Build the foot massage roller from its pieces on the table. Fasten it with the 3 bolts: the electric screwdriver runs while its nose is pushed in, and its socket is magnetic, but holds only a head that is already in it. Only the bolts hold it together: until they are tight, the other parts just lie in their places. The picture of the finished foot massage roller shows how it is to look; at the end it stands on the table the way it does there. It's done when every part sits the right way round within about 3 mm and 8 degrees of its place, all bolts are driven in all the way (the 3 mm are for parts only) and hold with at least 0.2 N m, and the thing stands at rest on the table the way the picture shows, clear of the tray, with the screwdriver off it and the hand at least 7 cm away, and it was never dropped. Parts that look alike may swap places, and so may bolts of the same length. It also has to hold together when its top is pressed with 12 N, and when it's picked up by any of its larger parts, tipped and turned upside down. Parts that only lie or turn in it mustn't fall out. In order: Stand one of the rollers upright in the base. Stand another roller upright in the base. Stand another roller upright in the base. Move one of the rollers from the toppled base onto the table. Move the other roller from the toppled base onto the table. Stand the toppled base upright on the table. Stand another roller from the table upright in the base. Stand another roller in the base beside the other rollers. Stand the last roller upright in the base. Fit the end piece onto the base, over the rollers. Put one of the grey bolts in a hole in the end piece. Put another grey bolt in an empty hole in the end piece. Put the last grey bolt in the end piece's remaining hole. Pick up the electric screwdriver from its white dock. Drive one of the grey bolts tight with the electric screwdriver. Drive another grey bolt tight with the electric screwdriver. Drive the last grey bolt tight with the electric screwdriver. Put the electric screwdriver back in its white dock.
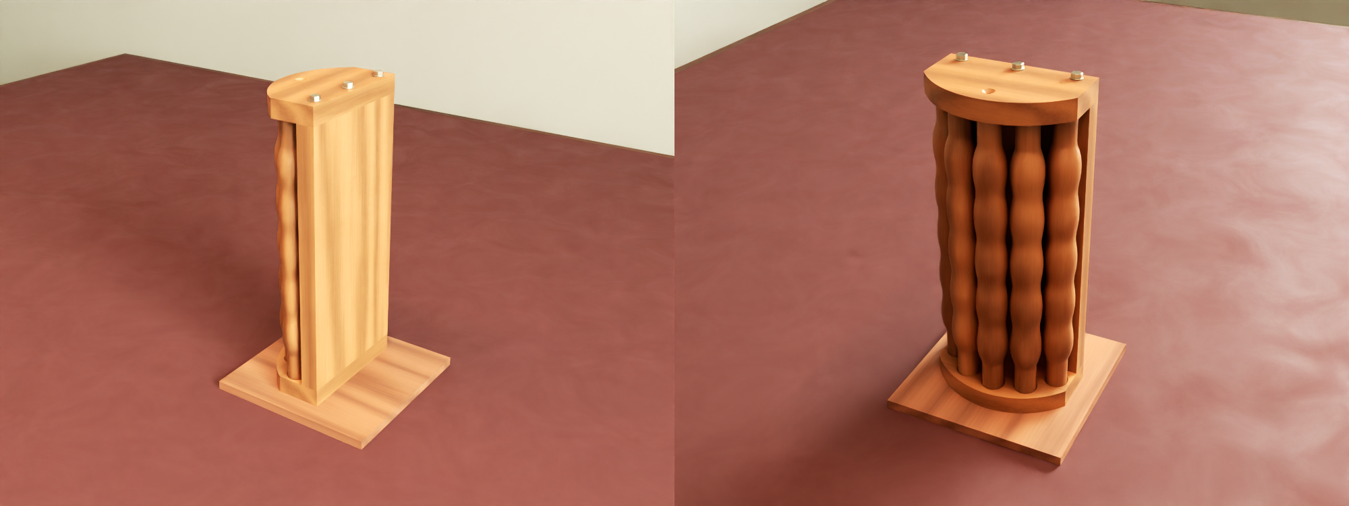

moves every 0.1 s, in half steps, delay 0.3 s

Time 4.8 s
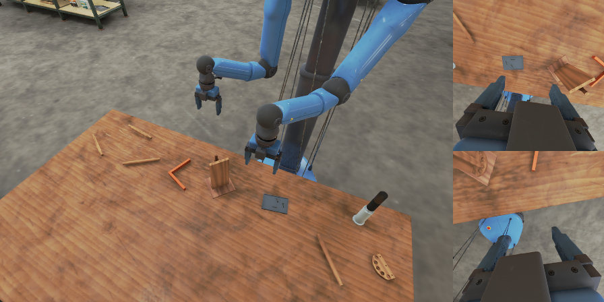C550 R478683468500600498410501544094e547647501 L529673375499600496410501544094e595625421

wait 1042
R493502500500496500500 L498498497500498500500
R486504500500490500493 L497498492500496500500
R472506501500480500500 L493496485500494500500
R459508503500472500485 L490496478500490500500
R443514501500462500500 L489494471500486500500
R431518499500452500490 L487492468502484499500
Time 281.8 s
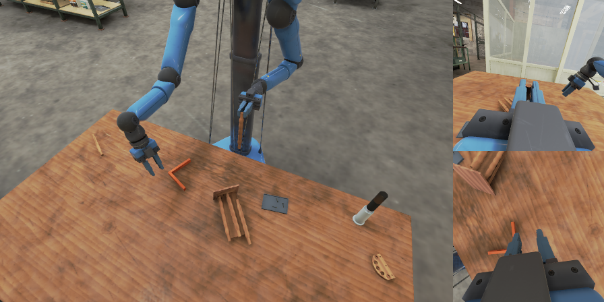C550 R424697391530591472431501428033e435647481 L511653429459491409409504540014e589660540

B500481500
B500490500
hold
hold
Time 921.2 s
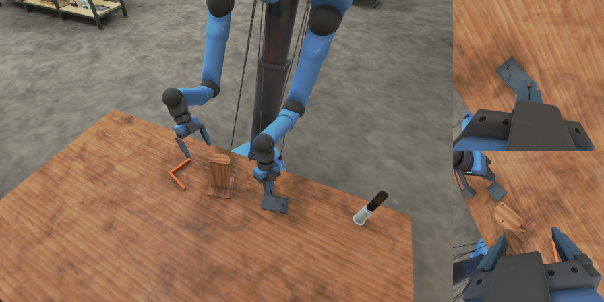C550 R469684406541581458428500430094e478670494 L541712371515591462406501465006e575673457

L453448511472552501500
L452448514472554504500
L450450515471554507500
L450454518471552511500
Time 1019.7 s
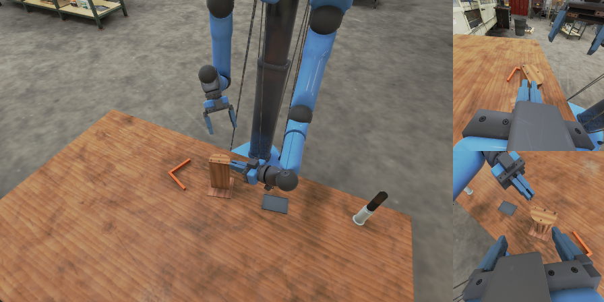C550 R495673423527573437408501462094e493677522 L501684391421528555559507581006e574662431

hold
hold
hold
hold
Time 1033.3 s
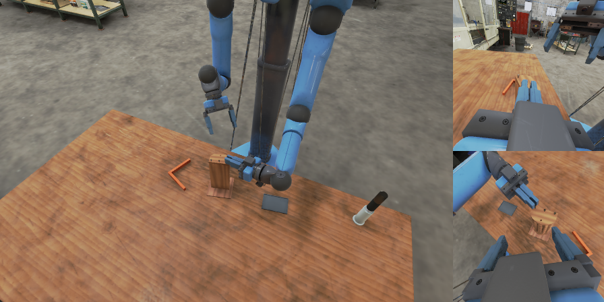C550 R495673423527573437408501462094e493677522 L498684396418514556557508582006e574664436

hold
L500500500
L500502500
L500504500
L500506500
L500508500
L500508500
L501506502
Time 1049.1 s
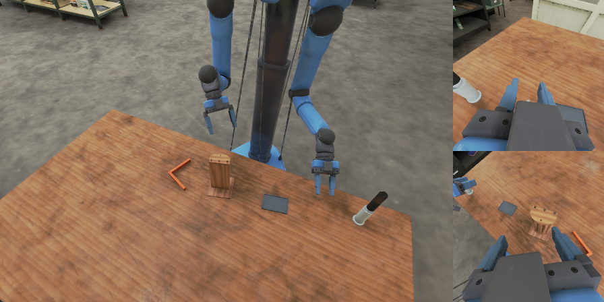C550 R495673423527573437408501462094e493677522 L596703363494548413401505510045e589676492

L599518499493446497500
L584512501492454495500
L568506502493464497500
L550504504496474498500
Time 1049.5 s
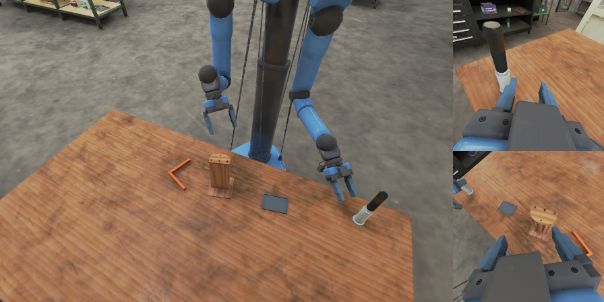C550 R495673423527573437408501462094e493677522 L623708362535545417407503462048e589677487

L532500501496484498505
L517500501498492497500
L506500501499496498500
hold
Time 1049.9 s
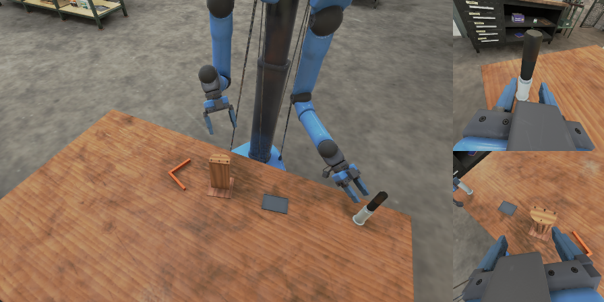C550 R495673423527573437408501462094e493677522 L634708362550540424416502446048e590677484

L500500500500500500505
L500500500500500500497
hold
L500500500
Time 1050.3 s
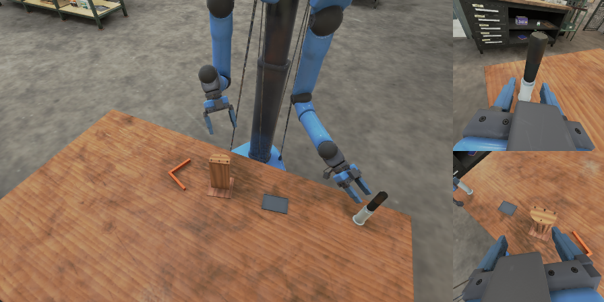C550 R495673423527573437408501462094e493677522 L635708362553539424418502443053e590677483

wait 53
L502500499
L505500492
L511498484
L518496469
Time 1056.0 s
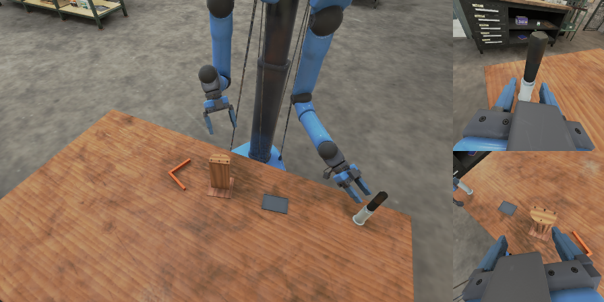C550 R495673423527573437408501462094e493677522 L635709362553539424418502443050e590677483

L523496462
L525496458
L525498461
L518498469
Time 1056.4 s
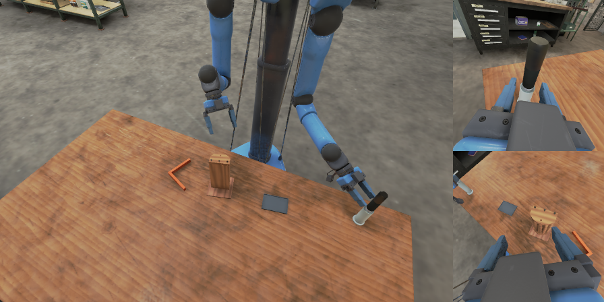C550 R495673423527573437408501462094e493677522 L639708356553539425418502443050e591677477

L510500482
hold
hold
L501498502500500500460
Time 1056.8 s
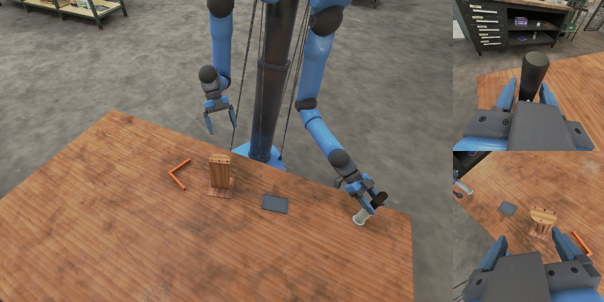C550 R495673423527573437408501462094e493677522 L643708349553539425418502443050e593677470

L500498500501500502460
L500500500501500502460
hold
L500500500499500498460
hold
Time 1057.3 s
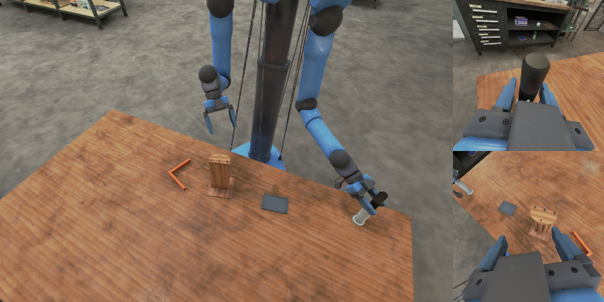C550 R495673423527573437408501462094e493677522 L643708349552540425418501443048e593677469

L500500500
hold
hold
hold
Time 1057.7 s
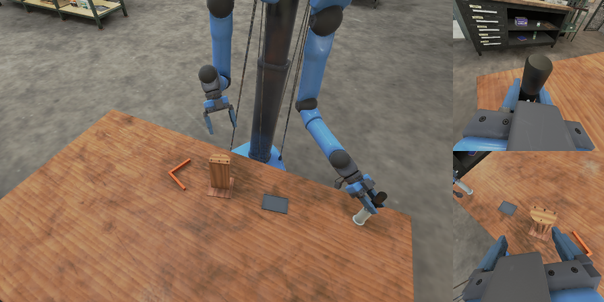C550 R495673423527573437408501462094e493677522 L643708349553539425418502443035e593677469

hold
L500492500
L500480500
L500456500
L498436501500500500500
L498424501
L497420502
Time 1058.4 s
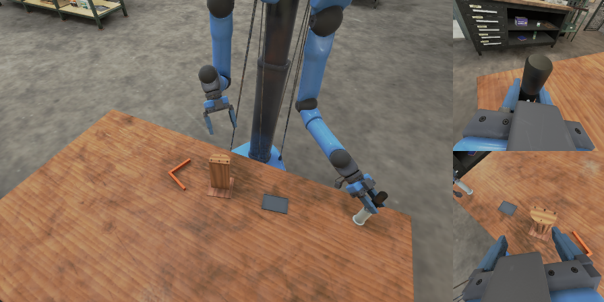C550 R495673423527573437408501462094e493677522 L643705349553540425418502443035e593677470

L498424501
L499432503
L501448502
L501468502
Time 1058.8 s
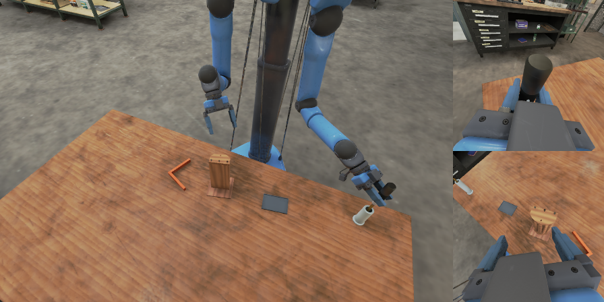C550 R495673423527573437408501462094e493677522 L643691350553540425418502443035e593677469

L500484500
hold
hold
hold
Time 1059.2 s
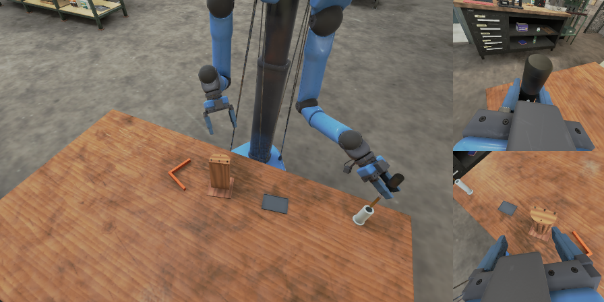C550 R495673423527573437408501462094e493677522 L643680350554540425418502442035e593676468

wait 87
R500500500499502498500
R499502498498506497500 L492496503500504500500
R498504494494510499500 L483494506501508502500
R498510489489518498500 L468492509503512501500
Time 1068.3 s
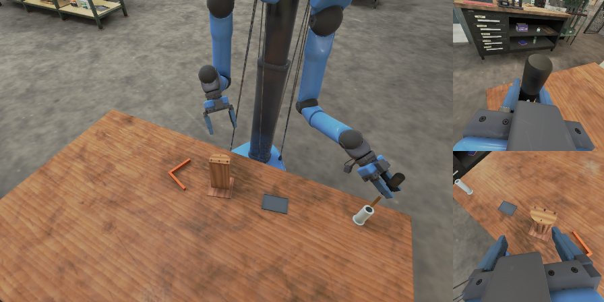C550 R495673423527573437408501462094e493677522 L643679350554539425418502442035e593676468

R499516487483528496500 L451488512504518502500
R499520479476538496500 L433486517504524502500
R494526473471544495500 L416482520504530502500
R491528470465544496500 L404480521507534503500
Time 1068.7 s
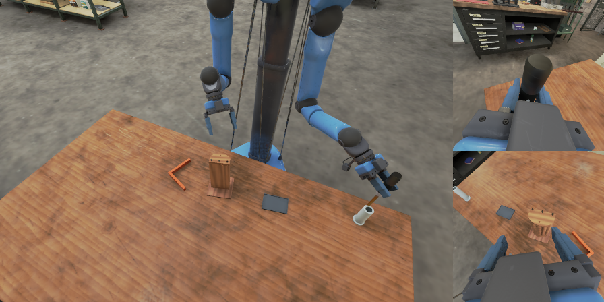C550 R495674421522570432405501470094e494677526 L639679351549541423415502447035e593677470

R491528470461540501500 L395478522506538501500
R493524474462528503500 L395480524504540502500
R496518479466514503500 L397480528504540502500
R499510487476506503500 L398480529503540501500
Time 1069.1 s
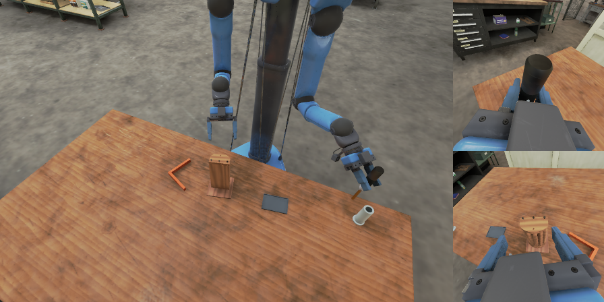C550 R494680415500554416400501501094e494676539 L622676355532545416406502466035e591677477

R501506494487502501500 L396480531503538501500
R499502498494502502500 L393480530503538501500
L392480531501540502500
R500500500500500500500 L393480533500540500500
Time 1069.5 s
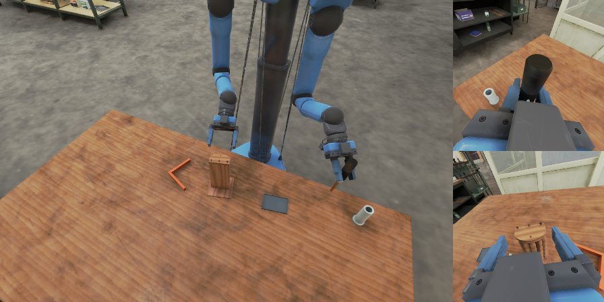C550 R493684411487532406401501514094e492676544 L599672361506548413400502494035e590677483

L394480534500538500500
L394478534500538500500
L392478535501538502500
L390480536501538502500
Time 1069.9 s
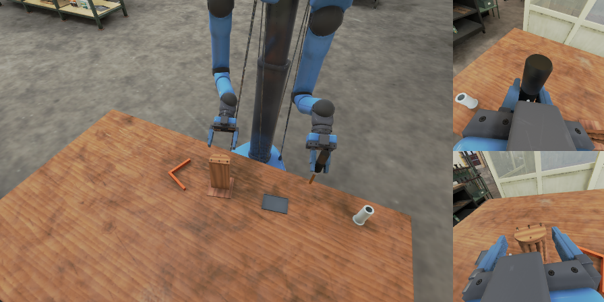C550 R493685410486530406401501515094e492676544 L576668367481549415403503523035e591677486

L390480536498540501500
L397478535497540502500
L401478534498538504500
L399478536498536504500
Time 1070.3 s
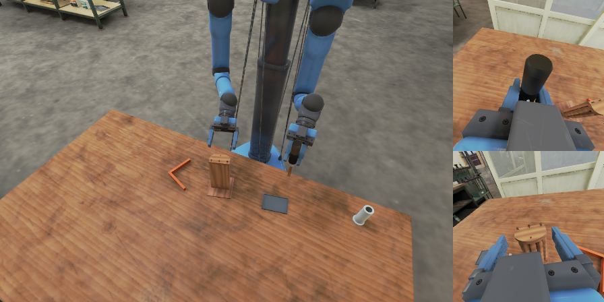C550 R493685410486530406401501515094e492676544 L549663376456550425415502552035e592677483

L398478537498536504500
L399478538498536504500
L400478537497536507500
L406480534495532508500
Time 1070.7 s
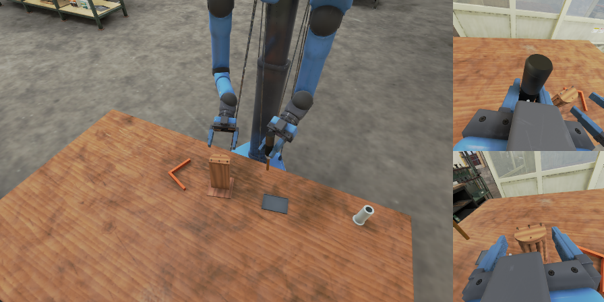C550 R493685410486530406401501515094e492676544 L526659383436547440432502573035e589677477

L417480529495528508500
L433482526498522508500
L449484521498518508500
L467488511498512504500
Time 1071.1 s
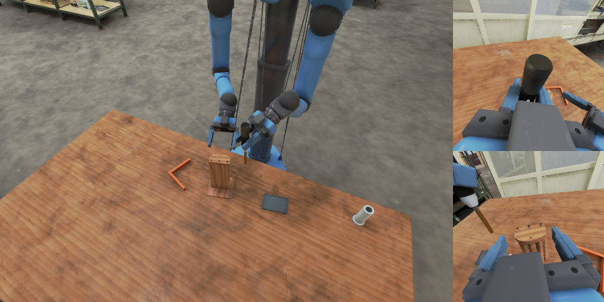C550 R493685410486530406401501515094e492676544 L505655391421543456453502588035e585676470

L482492505499506503500
L492496503
hold
hold
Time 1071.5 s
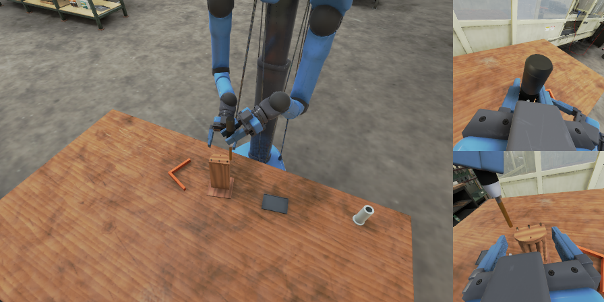C550 R493685410486530406401501515094e492676544 L495652394415539465463502593035e582676467

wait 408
R500502500 L498498501
R500506496 L497498499
R498510489 L498498497502500499500
R495516484500502500500 L497500495
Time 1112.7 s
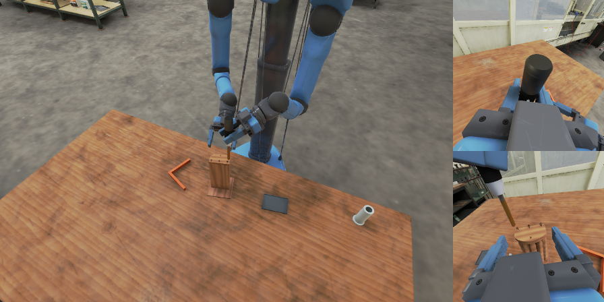C550 R493685410486530406401501515094e492676544 L494652394414539466463501593035e582676467

R494520480 L495500496503500501500
R496520474 L495498496504500500500
R496520472 L496498498
R495522470 L499498498
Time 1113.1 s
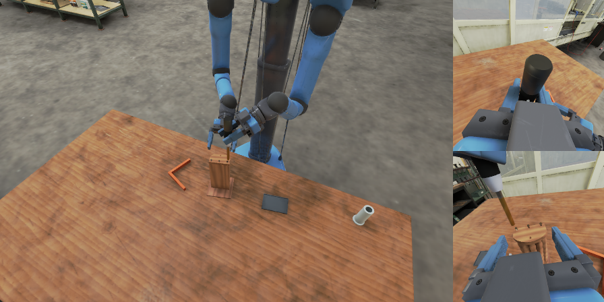C550 R492687408485530406401501516094e492676542 L493653394415539466463501593035e581676466

R494522468 L500498500
R495520465
R494516473
R496508483
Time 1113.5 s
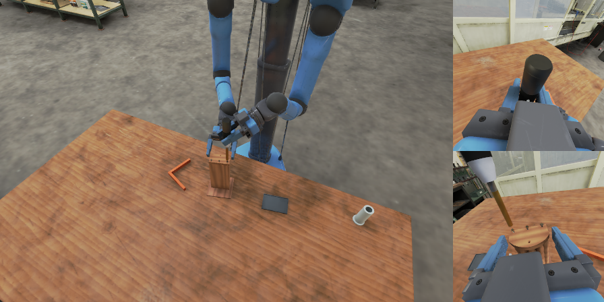C550 R491692402485530406401501516094e493677536 L492653393415540467463499593035e580675464

R498504494
hold
R500498500
R500498500500500500460
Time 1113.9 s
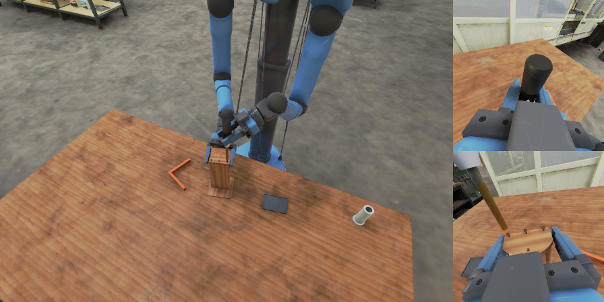C550 R490696395485530406401501516094e494677530 L492653393415540467463499593035e580675464

R500500500500500500460
R501500502500500500460
R501500502500500500460
R501500502500500500490
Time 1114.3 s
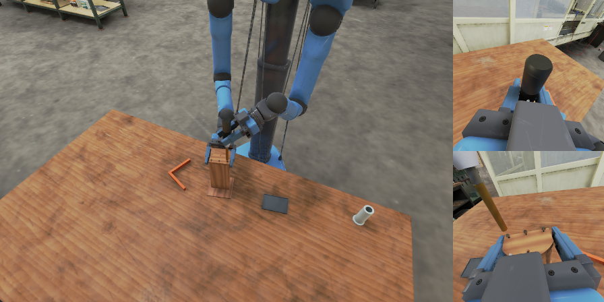C550 R490696395485530406401501516094e494677530 L492653393415540467463499593035e580675464

R501500502500502500490
R498500501499502498490
hold
hold
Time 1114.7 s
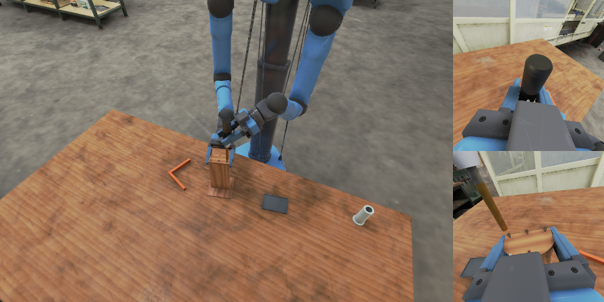C550 R490696395485530406401501516086e494677530 L492653393415540467463499593035e580675464

R501500502
hold
hold
hold
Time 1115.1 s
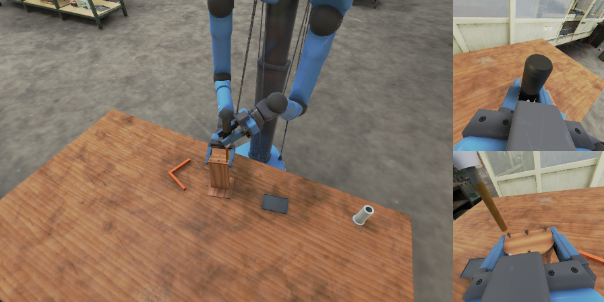C550 R490696395485529406401501517086e494677530 L492653393415540467463499593035e580675464

hold
hold
hold
hold
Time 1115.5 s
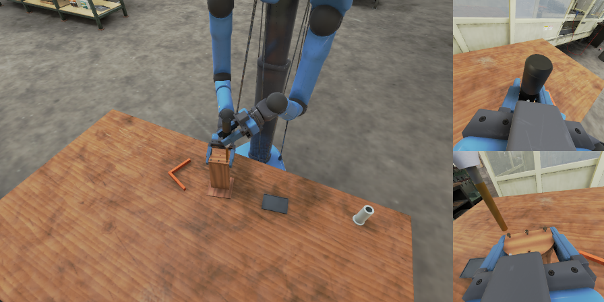C550 R490696395485529406401501516086e494677530 L492653393415540467463499593035e580675464

hold
hold
hold
hold
